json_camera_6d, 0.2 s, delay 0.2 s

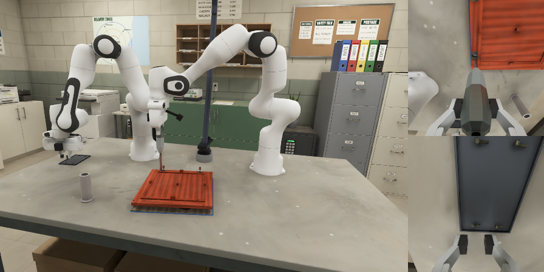R -750 107 1271, -3 97 25, 100 4 -3, 23. L -204 -24 1085, -3 97 25, -4 25 -97, 34. Camera 494, 3 -97 -25
{"right": {"position": [-0.750, 0.107, 1.271], "rotation": [0.043, -0.252, 0.967, 0.999, 0.039, -0.034], "gripper": 0.023}, "left": {"position": [-0.204, -0.024, 1.085], "rotation": [0.999, 0.035, -0.028, -0.035, 0.247, -0.968], "gripper": 0.034}}

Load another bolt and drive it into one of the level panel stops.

{"right": {"position": [-0.750, 0.107, 1.271], "rotation": [0.043, -0.252, 0.967, 0.999, 0.039, -0.034], "gripper": 0.023}, "left": {"position": [-0.204, -0.022, 1.086], "rotation": [0.999, 0.039, -0.027, -0.036, 0.249, -0.968], "gripper": 0.000}}
